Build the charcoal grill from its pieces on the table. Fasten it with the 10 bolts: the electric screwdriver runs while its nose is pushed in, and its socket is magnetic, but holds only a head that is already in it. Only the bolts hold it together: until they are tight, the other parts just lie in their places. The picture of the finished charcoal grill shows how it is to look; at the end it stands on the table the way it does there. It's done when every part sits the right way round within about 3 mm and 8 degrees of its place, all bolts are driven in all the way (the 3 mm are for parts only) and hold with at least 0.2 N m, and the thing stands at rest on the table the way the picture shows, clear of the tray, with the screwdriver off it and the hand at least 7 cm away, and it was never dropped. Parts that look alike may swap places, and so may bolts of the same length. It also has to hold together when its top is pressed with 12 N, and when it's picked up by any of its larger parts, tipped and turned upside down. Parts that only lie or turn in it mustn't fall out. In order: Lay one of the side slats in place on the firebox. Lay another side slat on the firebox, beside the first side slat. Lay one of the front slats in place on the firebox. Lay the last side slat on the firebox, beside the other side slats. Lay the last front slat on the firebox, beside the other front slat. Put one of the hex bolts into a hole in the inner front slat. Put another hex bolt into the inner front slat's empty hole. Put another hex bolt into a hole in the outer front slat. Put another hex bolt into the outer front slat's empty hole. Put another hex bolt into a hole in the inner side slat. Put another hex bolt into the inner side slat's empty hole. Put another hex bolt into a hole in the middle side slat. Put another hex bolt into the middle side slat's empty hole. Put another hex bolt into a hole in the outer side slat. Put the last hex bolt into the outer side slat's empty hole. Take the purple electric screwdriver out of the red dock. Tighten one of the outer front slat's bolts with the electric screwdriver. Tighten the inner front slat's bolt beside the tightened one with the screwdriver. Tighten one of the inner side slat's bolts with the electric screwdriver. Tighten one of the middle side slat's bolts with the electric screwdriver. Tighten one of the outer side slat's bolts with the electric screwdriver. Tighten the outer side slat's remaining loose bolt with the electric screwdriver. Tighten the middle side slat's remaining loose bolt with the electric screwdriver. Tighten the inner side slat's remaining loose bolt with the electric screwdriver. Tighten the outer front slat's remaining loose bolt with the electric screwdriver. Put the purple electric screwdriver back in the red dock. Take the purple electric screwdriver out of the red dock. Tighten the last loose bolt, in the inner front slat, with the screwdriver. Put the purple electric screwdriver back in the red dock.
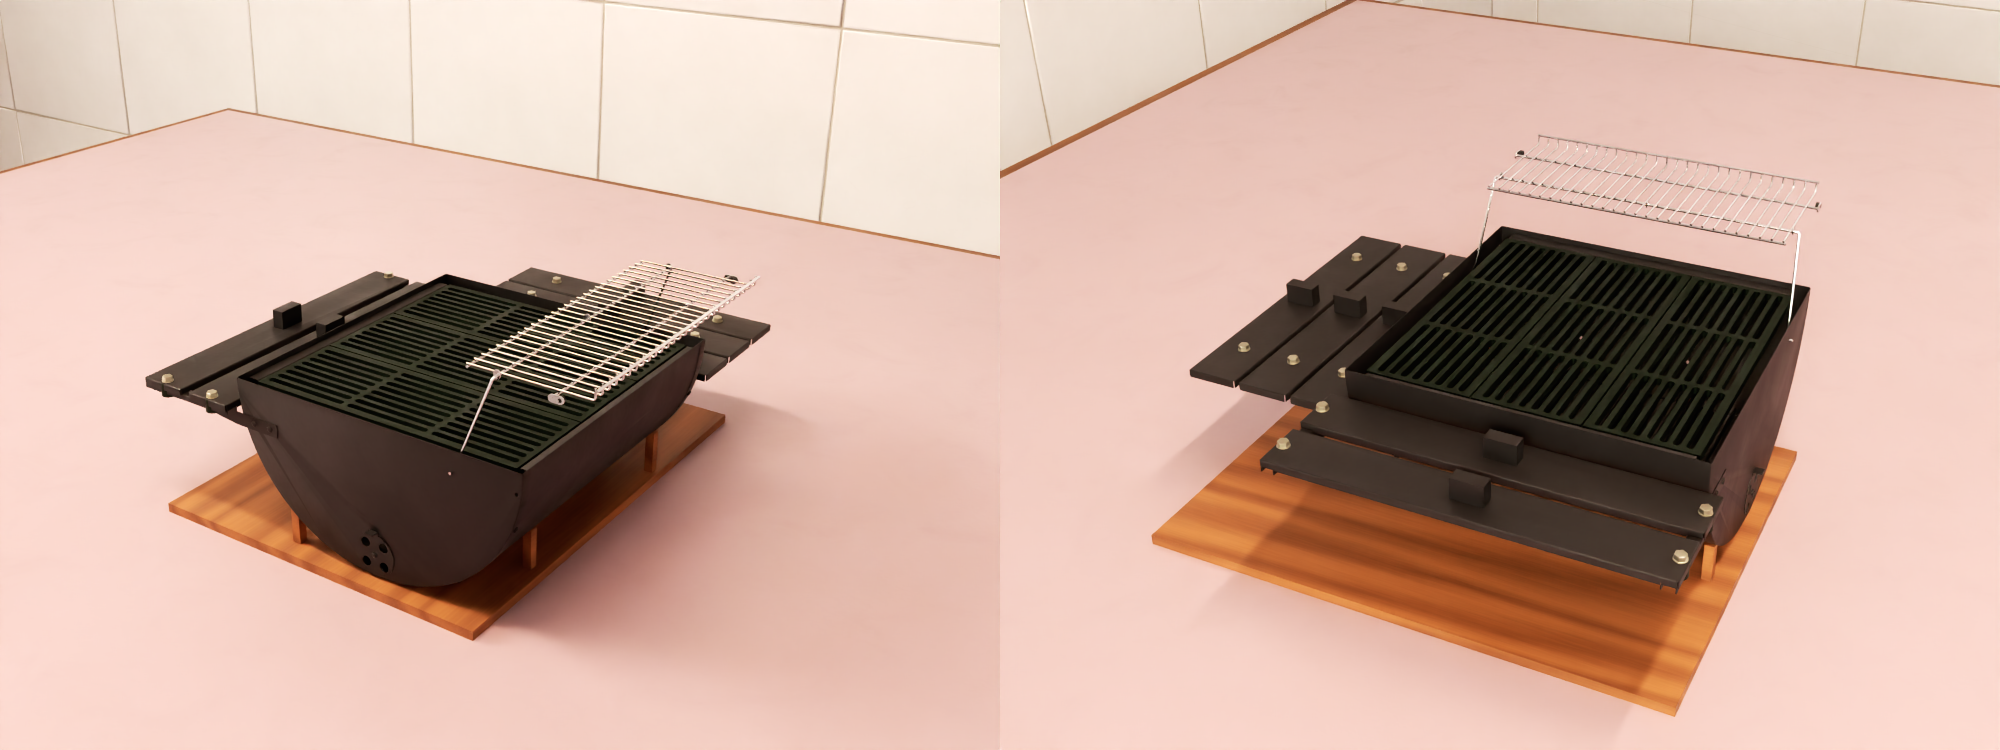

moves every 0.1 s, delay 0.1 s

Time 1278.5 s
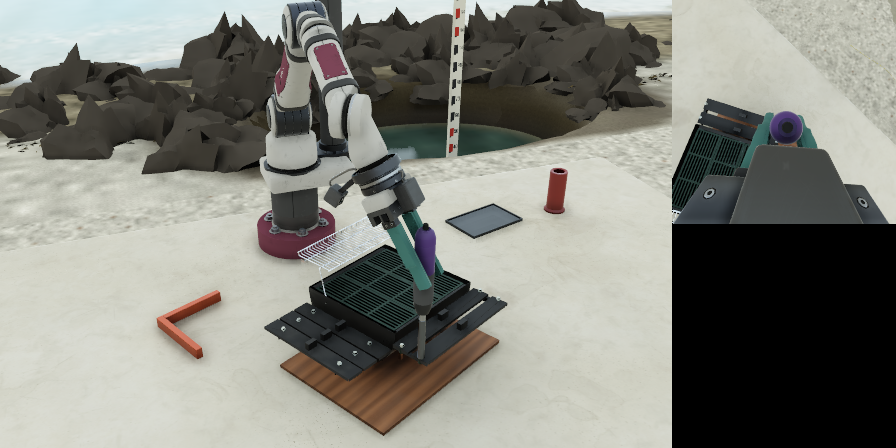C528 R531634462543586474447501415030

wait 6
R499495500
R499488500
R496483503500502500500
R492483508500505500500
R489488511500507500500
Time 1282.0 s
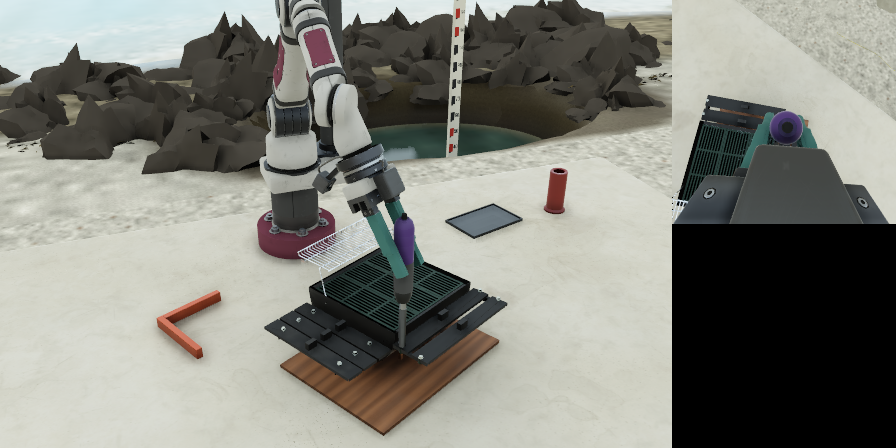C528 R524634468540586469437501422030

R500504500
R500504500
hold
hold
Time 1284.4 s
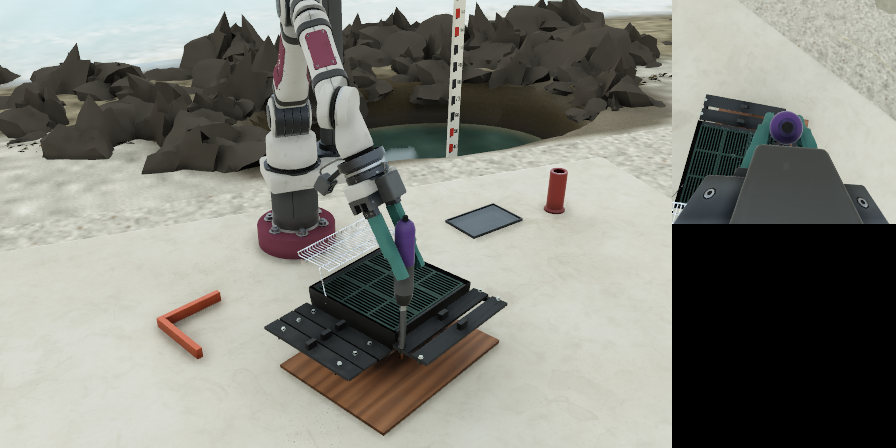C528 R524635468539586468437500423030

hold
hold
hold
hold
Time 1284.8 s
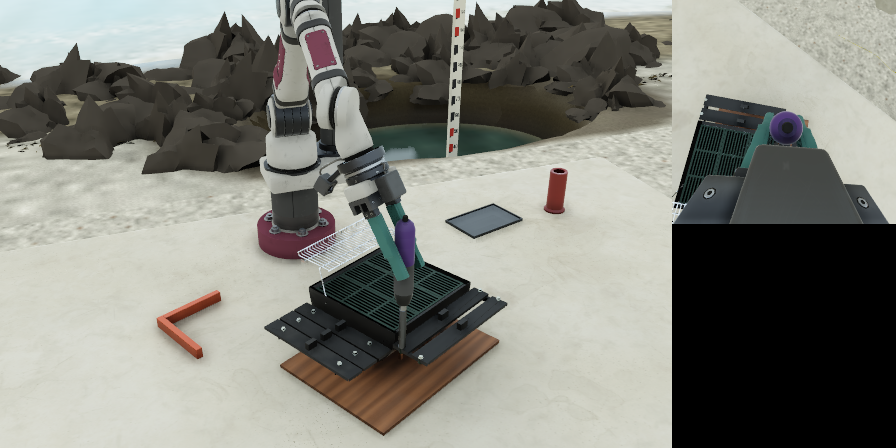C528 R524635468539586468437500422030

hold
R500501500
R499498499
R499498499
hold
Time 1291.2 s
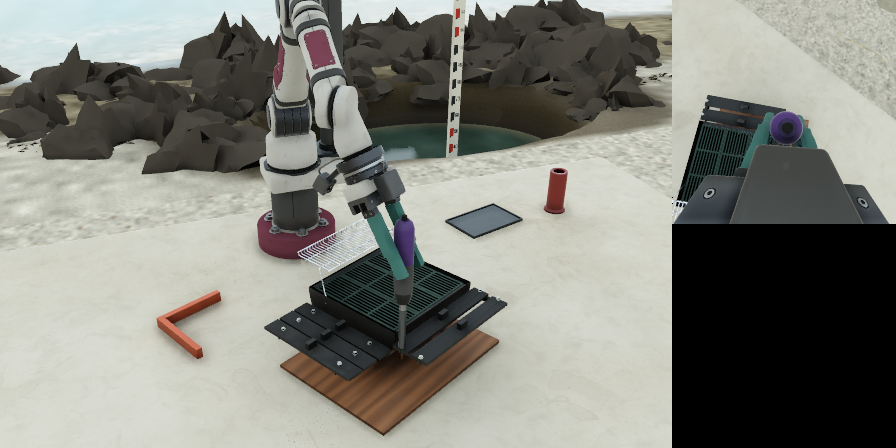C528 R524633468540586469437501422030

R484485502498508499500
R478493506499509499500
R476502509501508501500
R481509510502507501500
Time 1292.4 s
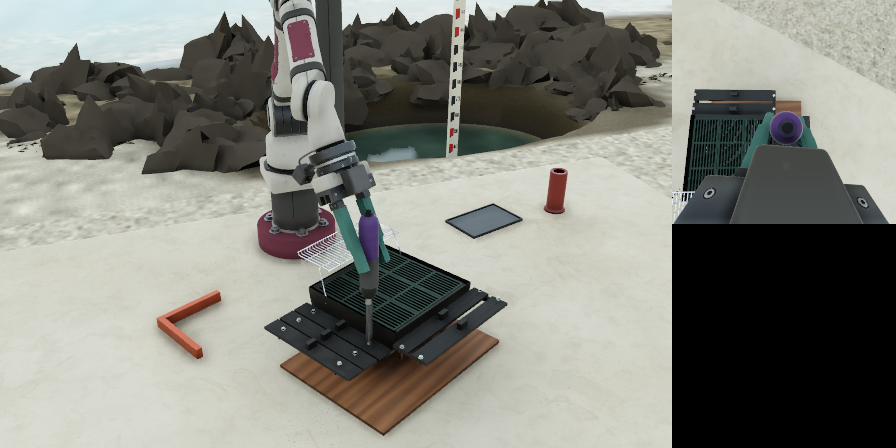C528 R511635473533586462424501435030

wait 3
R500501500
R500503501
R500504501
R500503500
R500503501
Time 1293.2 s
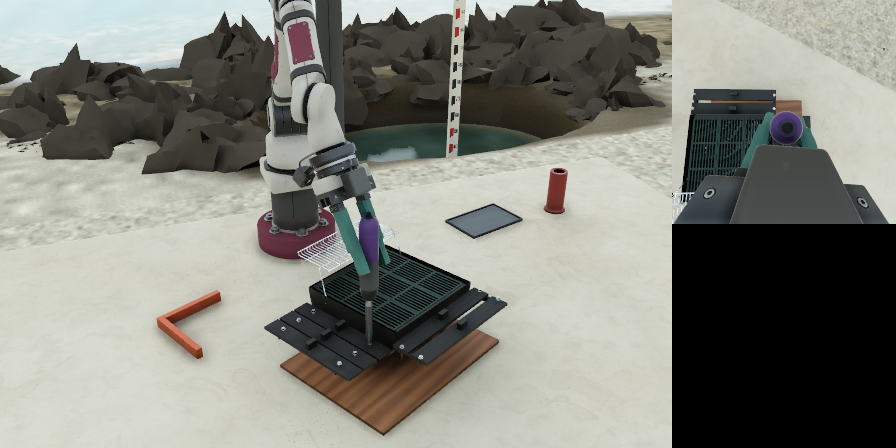C528 R511636473533586462424501435030

R500505501
R500506501
R500506500
hold
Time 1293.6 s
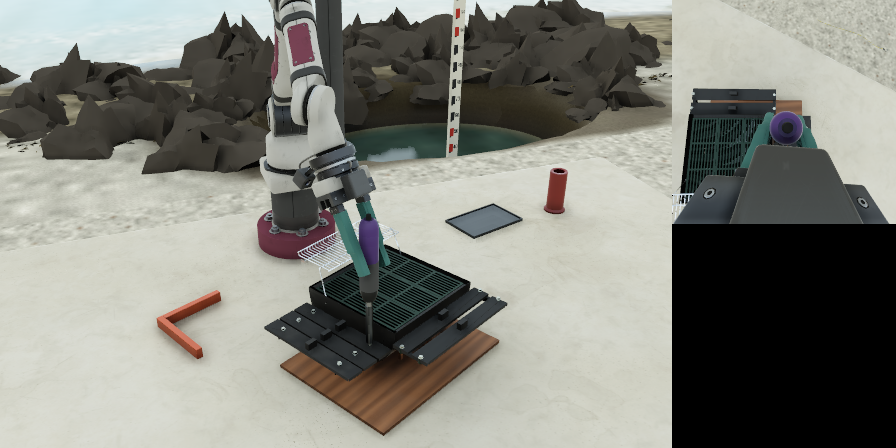C528 R511637473533586462424501435030

hold
hold
hold
hold
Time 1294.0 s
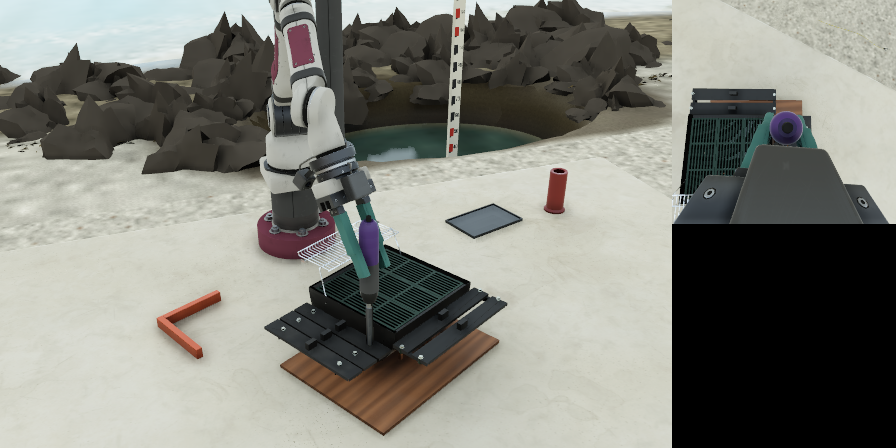C528 R511637473533586462424501435030

R500504500
hold
hold
hold
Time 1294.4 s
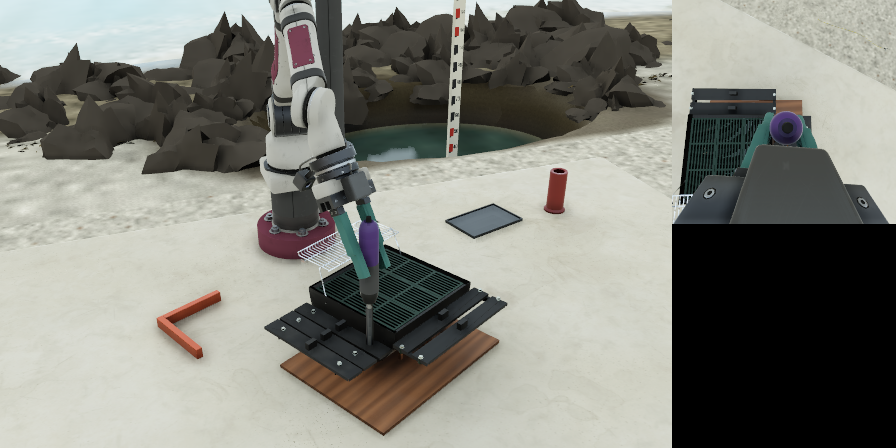C528 R511637473533586462424501435030

hold
hold
hold
hold
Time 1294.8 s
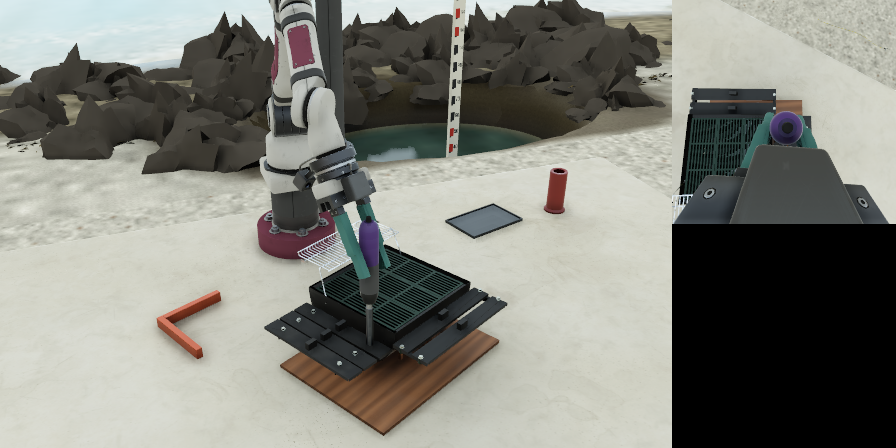C528 R511637473533586462424501435030

hold
hold
R500503500
hold
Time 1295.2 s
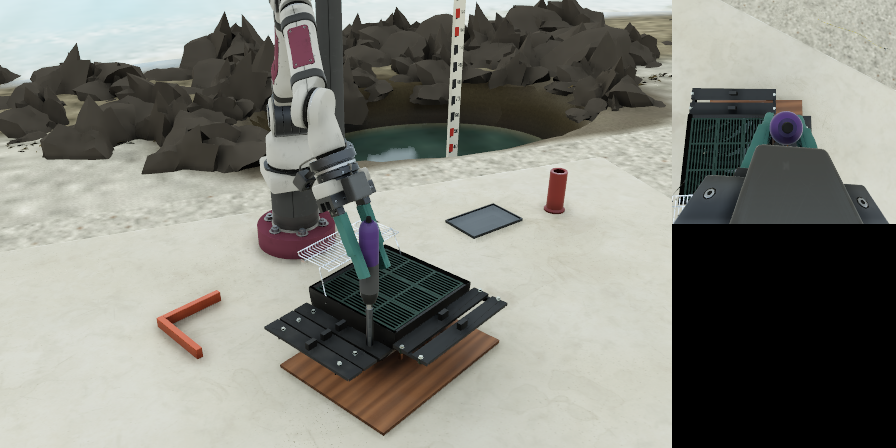C528 R511637473533586462424501435030

R500504500
hold
hold
hold
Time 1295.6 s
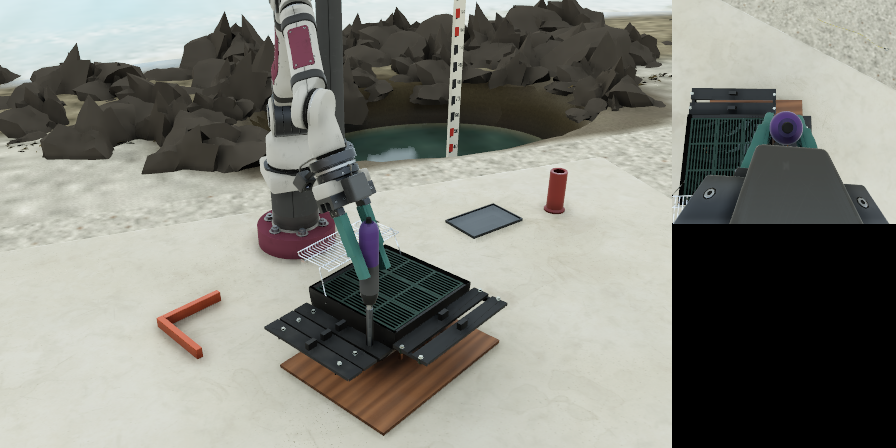C528 R511638473533586462424501435030

hold
hold
R499503499
hold
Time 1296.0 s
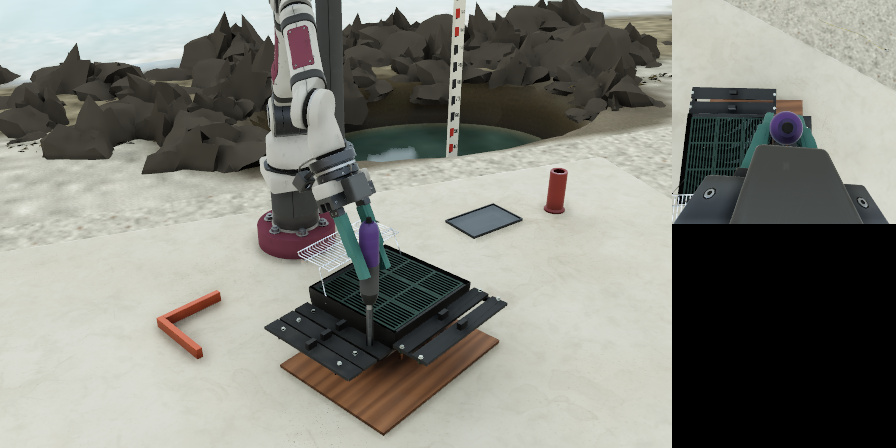C528 R511638473534586462424501435029

hold
hold
R500502500
R500500500
R500498500
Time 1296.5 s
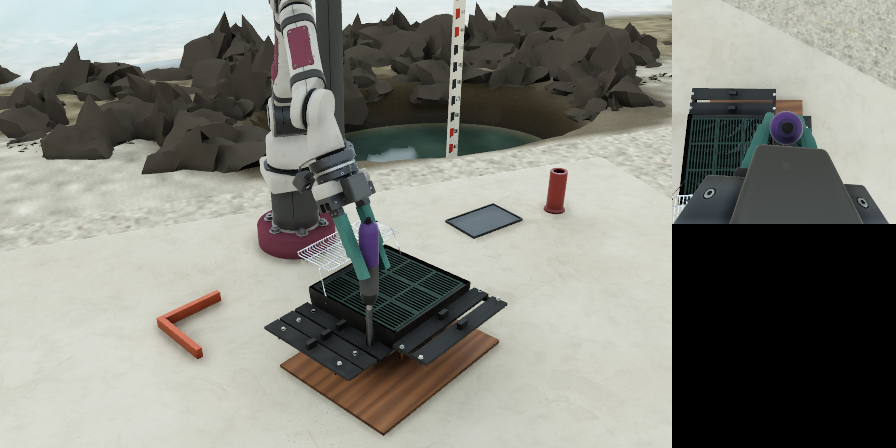C528 R511638473534586462424501435029

hold
hold
hold
hold
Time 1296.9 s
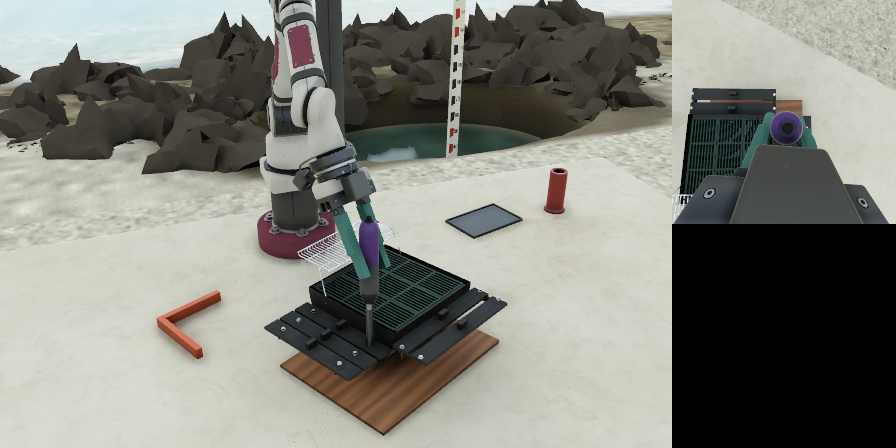C528 R511637473533586462424501435029

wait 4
R499495500
R499487500
R496482496500501500500
R490484490500503500500
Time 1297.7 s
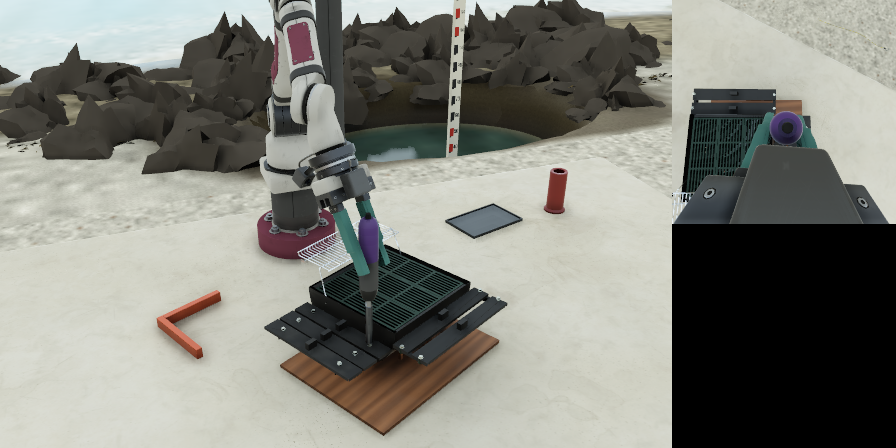C528 R511635473533586462424501435029

R486492487500504500500
R487502487499504500500
R491508491
R495510496500501500500
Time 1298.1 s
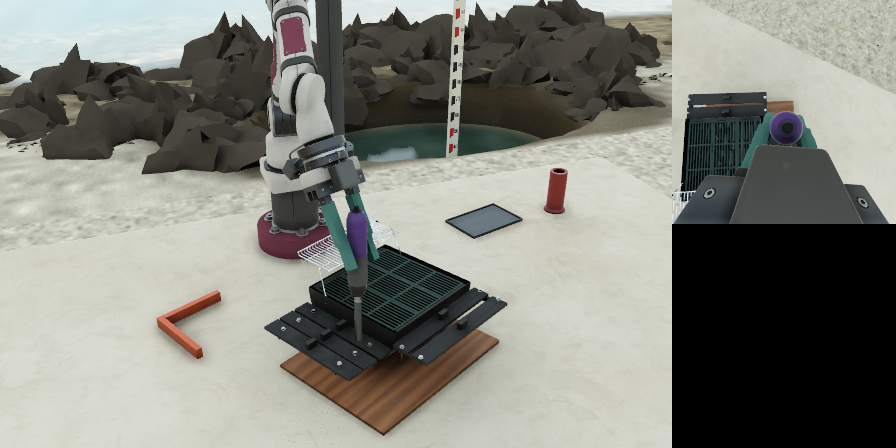C528 R506632468531586460421501439029

R498508500
hold
hold
R500499500
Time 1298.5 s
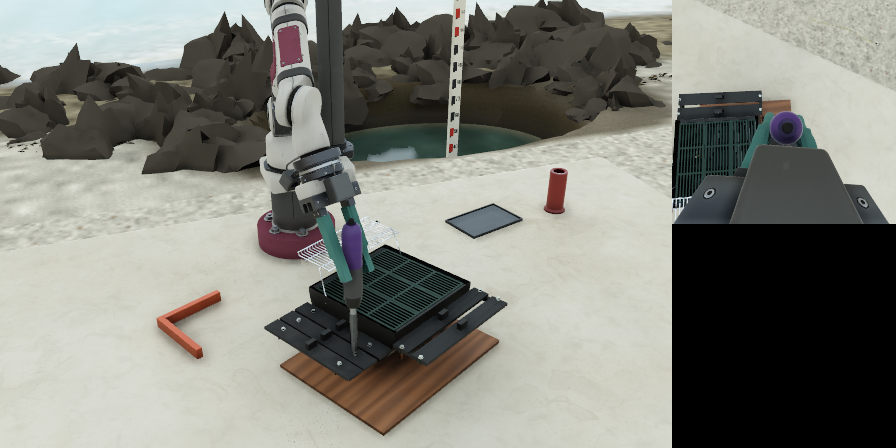C528 R505635467531586460420501440029

hold
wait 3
R501500499
R501501499
R501503499
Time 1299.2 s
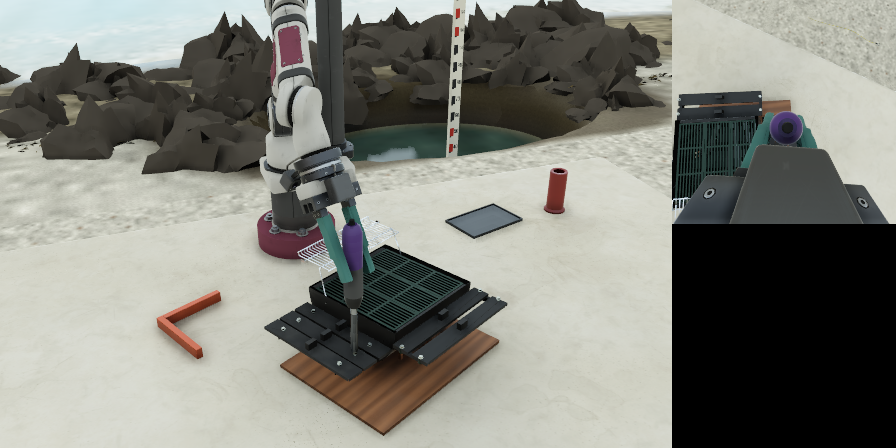C528 R505635467531586460420501439029

R500503500
R499503501
R499504501
R500505500
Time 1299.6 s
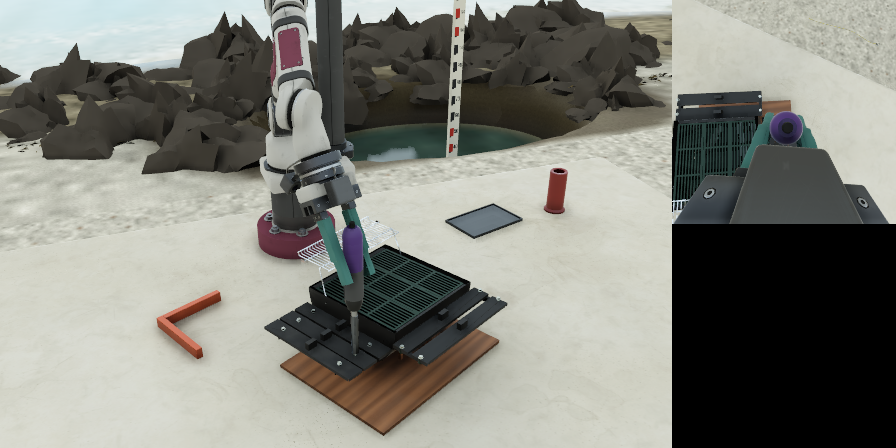C528 R505636467532586460420501439029

R500506500
hold
hold
hold
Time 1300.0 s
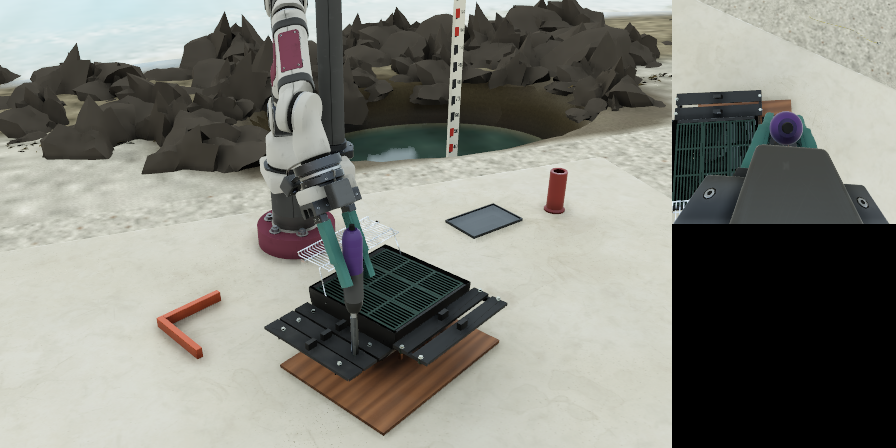C528 R505637467531586460420501439029

R501503500
hold
R500503500
hold
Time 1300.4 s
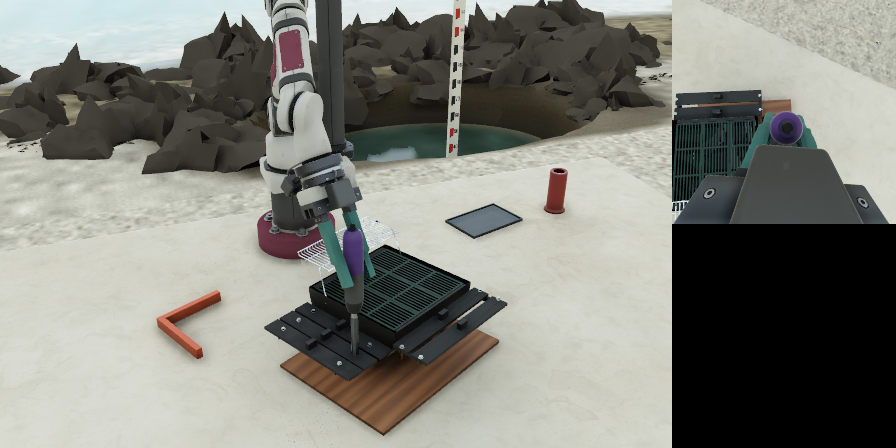C528 R505637467531586460420501439029

hold
R500503500
hold
hold
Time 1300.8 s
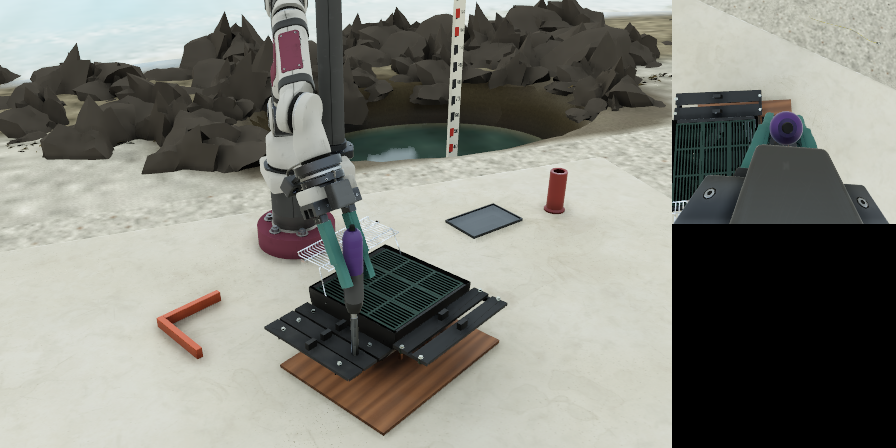C528 R505638467531586460420501439029

hold
hold
hold
R500503500
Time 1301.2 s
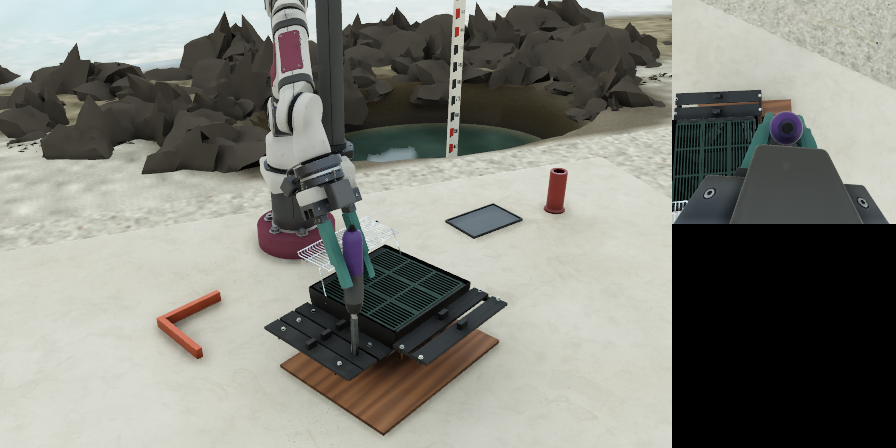C528 R505638467531586460420501439029

hold
R500503499
hold
hold
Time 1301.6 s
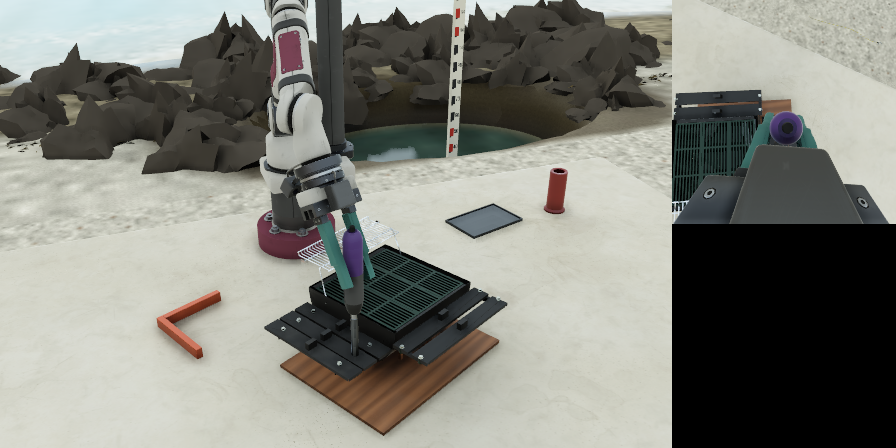C528 R505638467531586461420501439029

R500503500
hold
hold
hold
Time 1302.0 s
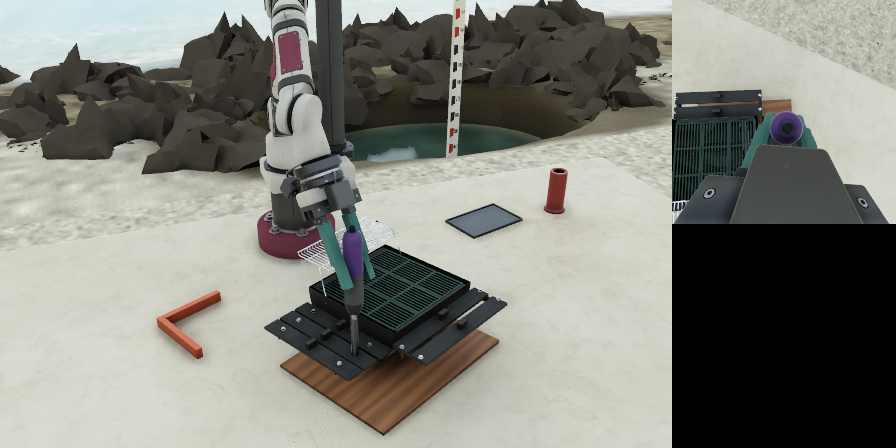C528 R505638467531586460420501439029

hold
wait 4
R500500500
R500498500
R500499500
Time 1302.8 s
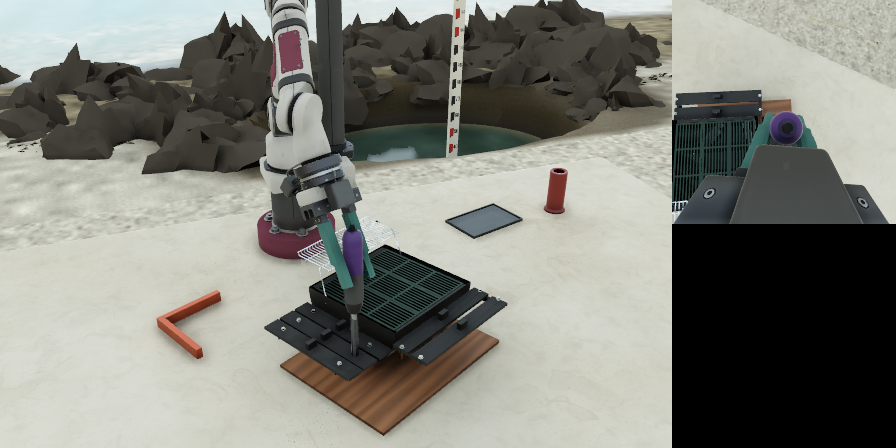C528 R505637467531586460420501439029

hold
hold
hold
hold
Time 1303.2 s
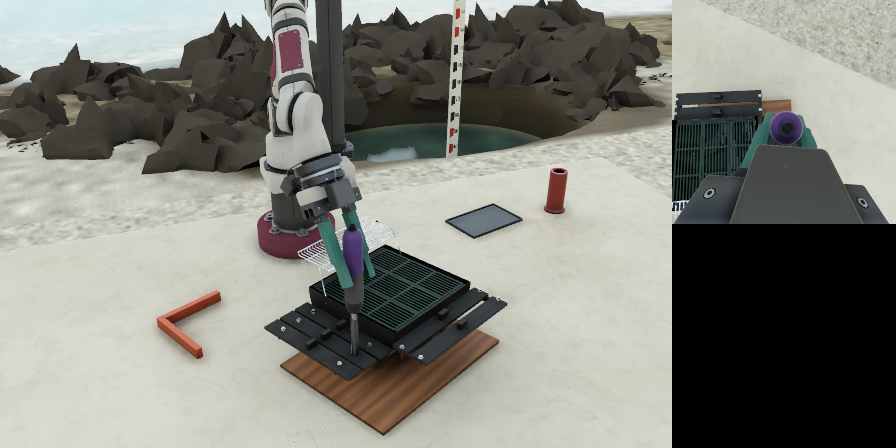C528 R505637467531586460420501439029

hold
hold
R500499500
R500494500
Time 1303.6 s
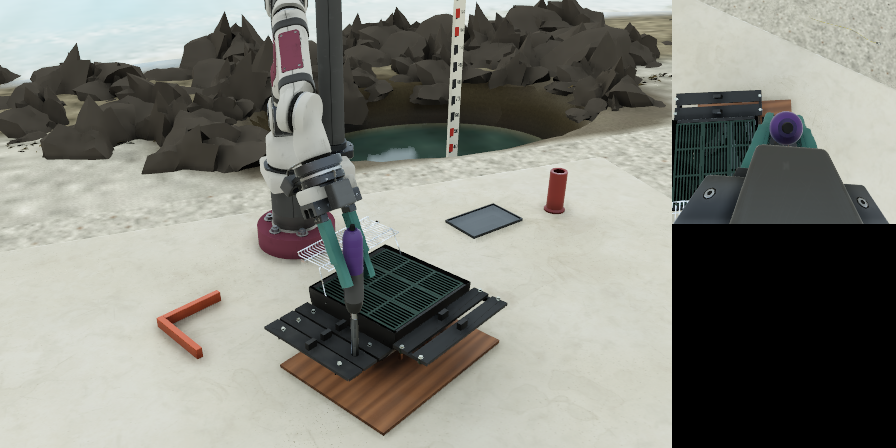C528 R505637467531586460420501439029

R500486499
R495481495500501500500
R489483489500503500500
R487492486500504500500
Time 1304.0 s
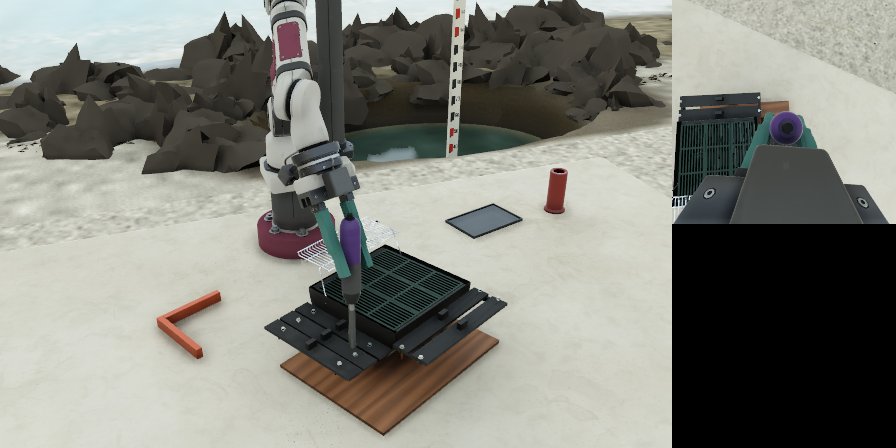C528 R504632466531586460420501440029

R487503487499503500500
R491509492499502500500
R496511497
R499508500
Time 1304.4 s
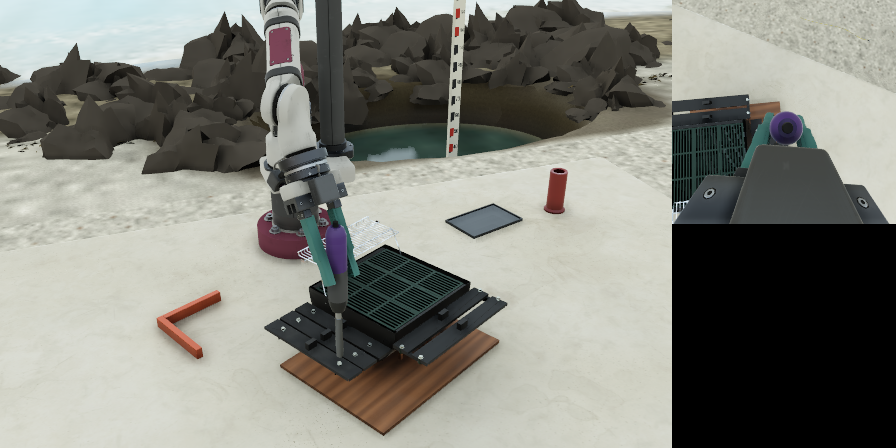C528 R499633461529586459417501444029

hold
R500500500
hold
hold
